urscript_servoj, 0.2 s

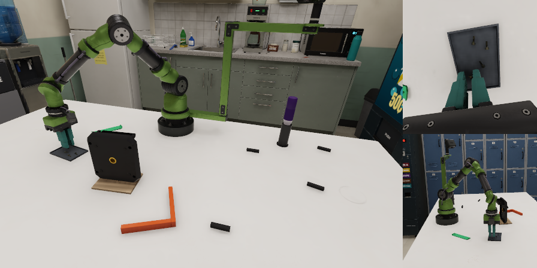R joints 24 42 -32 98 13 58 14, 304 -330 28, 0 0 -100, 99 -14 0, 13. Camera 877 353 468, -86 -22 -47, -26 96 3
servoj([0.4127, 0.7286, -0.5640, 1.7049, 0.2258, 1.0053, 0.2453])
rq_move(219)

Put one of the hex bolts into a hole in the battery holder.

servoj([0.3991, 0.7336, -0.5531, 1.7302, 0.2465, 0.9675, 0.2540])
